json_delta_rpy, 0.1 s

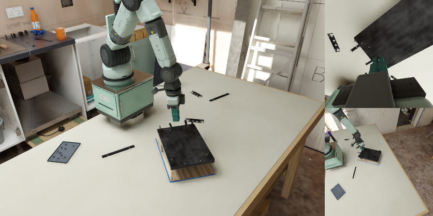R 376 -26 154, 6 5 -100, 51 -86 -1, 6. Camera 1074 -874 838, -59 64 -50, 75 66 -3

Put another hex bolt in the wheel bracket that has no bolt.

{"arm": {"position": {"x": 5.2, "y": 9.9, "z": -5.3}, "rotation": {"roll": 0.1, "pitch": 0.0, "yaw": 0.2}, "grip": 0.00}}
